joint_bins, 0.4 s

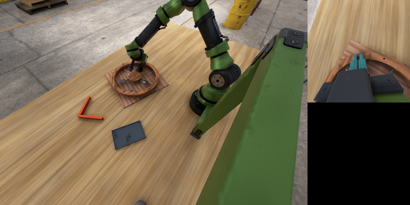R joints 16 45 39 102 -101 78 117, 484 -29 55, 27 -57 -77, -95 -31 -10, 6. Camera 23 444 534, 34 -44 -83, -79 -61 0

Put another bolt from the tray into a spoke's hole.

127 130 127 127 127 128 129 57
